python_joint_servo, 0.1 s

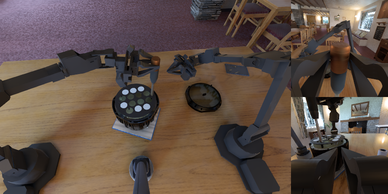R joints 15 22 103 84 93 56, 386 -174 202, -35 93 -5, 94 35 -2, 7. L joints 57 12 85 91 40 86, 266 -80 355, -12 -99 -9, -99 12 1, 31. Head -6 54. Camera -87 -8 659, 59 -6 -81, -10 -99 0
right.servo_j([0.260, 0.377, 1.806, 1.472, 1.623, 0.970])
right.gripper.move(0.007)
left.servo_j([0.986, 0.208, 1.485, 1.580, 0.703, 1.493])
left.gripper.move(0.031)
head.move(-0.104, 0.942)

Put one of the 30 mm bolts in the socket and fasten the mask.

left.servo_j([0.986, 0.211, 1.487, 1.581, 0.703, 1.490])
left.gripper.move(0.026)
